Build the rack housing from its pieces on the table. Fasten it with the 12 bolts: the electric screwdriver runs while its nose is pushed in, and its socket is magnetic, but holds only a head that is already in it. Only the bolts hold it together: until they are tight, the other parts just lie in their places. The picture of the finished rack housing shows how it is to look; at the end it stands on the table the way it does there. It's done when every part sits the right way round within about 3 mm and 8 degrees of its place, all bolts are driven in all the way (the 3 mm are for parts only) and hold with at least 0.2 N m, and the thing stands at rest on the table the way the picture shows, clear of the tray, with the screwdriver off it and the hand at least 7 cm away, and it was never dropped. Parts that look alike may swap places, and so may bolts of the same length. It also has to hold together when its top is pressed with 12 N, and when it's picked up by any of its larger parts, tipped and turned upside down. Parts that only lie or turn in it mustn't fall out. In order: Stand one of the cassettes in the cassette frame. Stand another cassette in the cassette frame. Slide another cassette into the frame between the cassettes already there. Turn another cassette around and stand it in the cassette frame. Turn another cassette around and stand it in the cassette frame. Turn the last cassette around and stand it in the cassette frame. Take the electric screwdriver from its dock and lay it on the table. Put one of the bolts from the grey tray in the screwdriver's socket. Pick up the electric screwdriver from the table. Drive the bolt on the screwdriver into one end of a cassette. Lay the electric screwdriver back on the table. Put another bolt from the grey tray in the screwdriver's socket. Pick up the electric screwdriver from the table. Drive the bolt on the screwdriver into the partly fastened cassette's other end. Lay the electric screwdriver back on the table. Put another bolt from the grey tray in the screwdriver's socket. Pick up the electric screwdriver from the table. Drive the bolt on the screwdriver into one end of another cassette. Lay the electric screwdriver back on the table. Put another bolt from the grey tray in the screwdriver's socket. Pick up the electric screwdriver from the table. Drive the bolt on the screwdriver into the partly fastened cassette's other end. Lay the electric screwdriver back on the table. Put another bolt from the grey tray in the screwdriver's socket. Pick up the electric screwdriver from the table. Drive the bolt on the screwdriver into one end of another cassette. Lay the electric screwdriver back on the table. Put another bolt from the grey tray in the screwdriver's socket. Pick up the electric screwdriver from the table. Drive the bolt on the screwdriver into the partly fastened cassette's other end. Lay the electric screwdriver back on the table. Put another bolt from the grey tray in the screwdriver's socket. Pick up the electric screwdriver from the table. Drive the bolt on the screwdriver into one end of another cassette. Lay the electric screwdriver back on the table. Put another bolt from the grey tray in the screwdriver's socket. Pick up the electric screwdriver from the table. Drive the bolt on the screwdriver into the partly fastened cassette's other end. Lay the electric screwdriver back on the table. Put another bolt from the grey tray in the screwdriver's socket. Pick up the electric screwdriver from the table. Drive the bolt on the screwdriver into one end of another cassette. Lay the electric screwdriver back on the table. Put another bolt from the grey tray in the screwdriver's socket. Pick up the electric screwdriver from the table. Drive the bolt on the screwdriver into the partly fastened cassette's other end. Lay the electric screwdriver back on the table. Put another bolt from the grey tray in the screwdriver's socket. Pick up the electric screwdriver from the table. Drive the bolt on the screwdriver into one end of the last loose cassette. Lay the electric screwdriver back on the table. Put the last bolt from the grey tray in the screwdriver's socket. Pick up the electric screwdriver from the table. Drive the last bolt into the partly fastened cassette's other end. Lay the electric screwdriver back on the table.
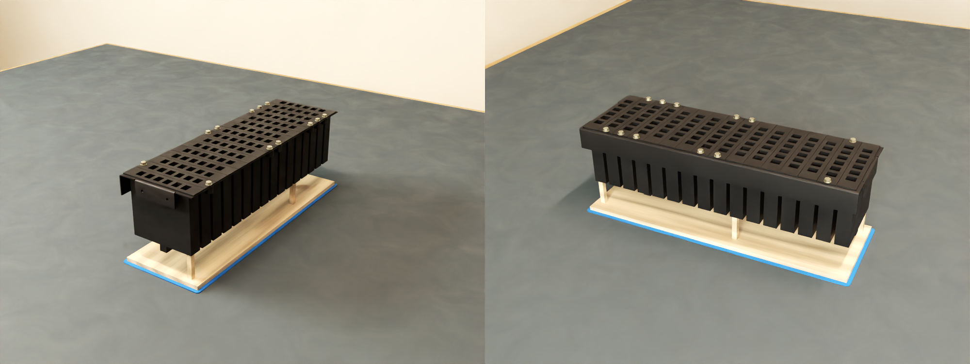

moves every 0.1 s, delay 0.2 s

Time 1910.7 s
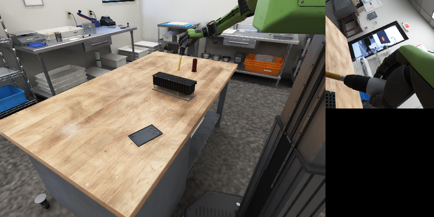C533 R532570549438572533422452459028t514524624i524567626m506566625r490543556e599511487

R489498495500498500500 B500500518
R478496488500497500500t502522494 B500500532
R470495483500496500500 B500500545
R469494479501496500500 B500500556
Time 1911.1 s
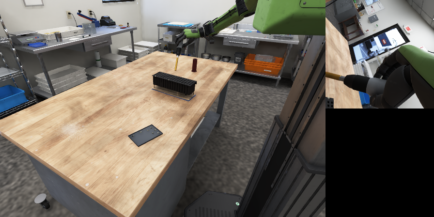C533 R523570546437572530425452455028t514524624i524567626m506566625r490543556e596511488

R473495478501497500500 B500500564
R480494480501498501500 B500500570
R486495483500498501500t502523493 B500500574
R491497487500498500500 B500500576
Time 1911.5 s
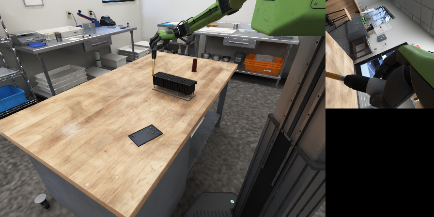C533 R482568522432571516437453439028t514524624i524567626m506566625r490543556e577509488

R495497492t502522494 B500500575
R499499497 B500500571
R502500503 B500500566
R506501510500501500500 B500500558
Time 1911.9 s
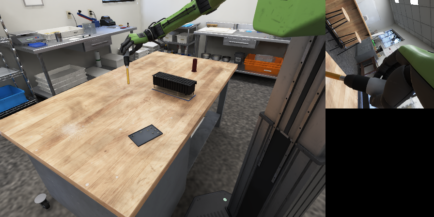C533 R447567488430571499454453425028t515524624i524567626m506566625r490543556e549508482

R508501516499502500500 B500500548
R510502522499502500500 B500500535
R512504528499503500500 B500500523
R514503533500503500500
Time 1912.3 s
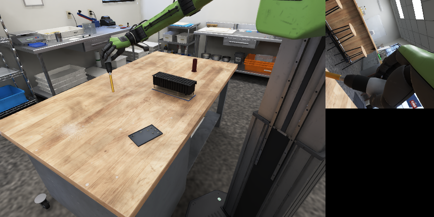C533 R431568469431571488465452419028t515524624i524567626m506566625r490543556e530508473

R515503532500503500500
R514502527499503499500
R509501517499502499500
R504500507500501500500
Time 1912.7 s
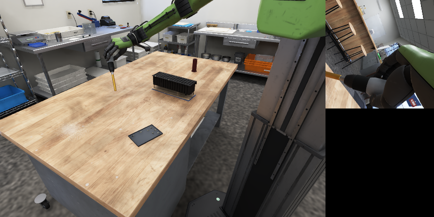C533 R434570478431571489463452420028t515524624i524567626m506566625r490543556e526510470

Rt502523493
R500499500
R500499499t503522494
hold
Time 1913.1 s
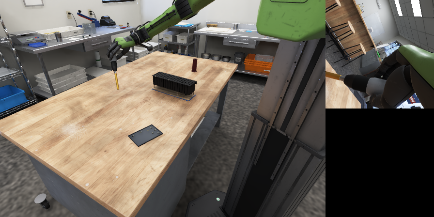C533 R435570481431571490462452421028t515524624i524567626m506566625r490543556e526512470

hold
Rt502523493
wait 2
Rt502522494
hold
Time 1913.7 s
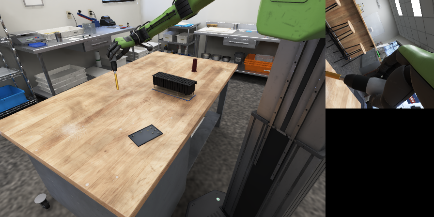C533 R435570481431571490462452421028t515524624i524567626m506566625r490543556e526512470

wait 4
R501503499
R501511499e500513500
R500520500i499490497e499522500
R499524501e499526500
R499522501e499525501
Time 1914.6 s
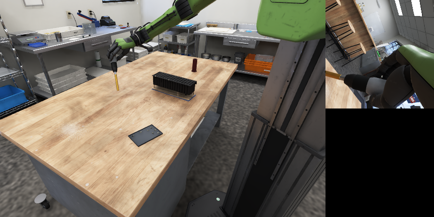C533 R436572481431571490462452421028t515524624i524567626m506566625r490543556e526513470

R500518500e499521501
R500510500
hold
R501498499
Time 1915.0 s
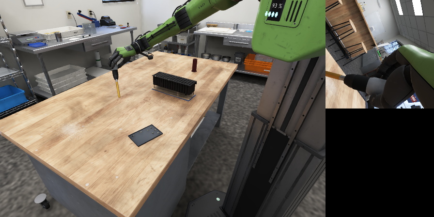C533 R435582481431571490462452421028t515524624i524567625m506566625r490543556e526524470

hold
hold
hold
hold
